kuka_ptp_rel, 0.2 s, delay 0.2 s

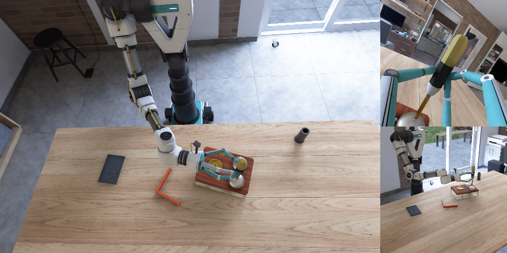R joints 28 -3 -27 83 87 -47 23, 636 275 989, 26 96 5, 96 -26 -2, 19, tips 0 -23 198, 4 11 195, -3 11 195. Torso joints 397. Base. Camera 908 167 1808, -49 -9 -86, -2 100 -9

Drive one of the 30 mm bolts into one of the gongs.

PTP_REL {A1 -0.06, A2 0.00, A3 0.08, A4 -0.20, A5 0.19, A6 -0.06, A7 -0.34}
GRIP(19.4)
